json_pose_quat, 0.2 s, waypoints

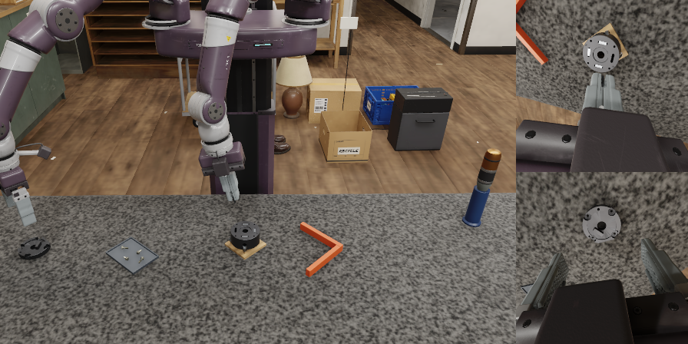R 434 -520 129, 0 0 -100, -73 -69 0, 94. L 431 -12 165, 1 21 -98, -5 -98 -21, 4. Base. Camera 1277 28 748, -85 2 -53, 2 100 0
{"right": {"position": [0.434, -0.520, 0.129], "rotation": [0.000, 0.918, -0.396, -0.001], "gripper": 0.094}, "left": {"position": [0.431, -0.012, 0.165], "rotation": [0.106, -0.994, 0.026, -0.002], "gripper": 0.004}, "base": [0.000, 0.000, 0.000]}

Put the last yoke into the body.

{"right": {"position": [0.434, -0.520, 0.096], "rotation": [0.001, 0.919, -0.395, 0.001]}, "left": {"position": [0.431, -0.012, 0.133], "rotation": [0.107, -0.994, 0.027, -0.002], "gripper": 0.000}}
